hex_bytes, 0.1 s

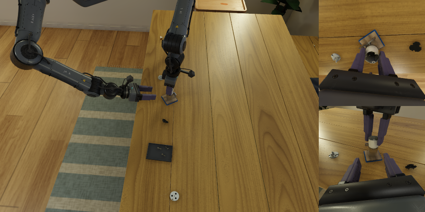R -40 848 685, 92 32 21, 29 -23 -93, 60. L 54 838 701, -6 100 2, -30 0 -95, 36. Base. Camera 918, 0 81 58, 100 0 0

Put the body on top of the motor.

7EE7FC8068008008005C9801800813800800800AC4800800800
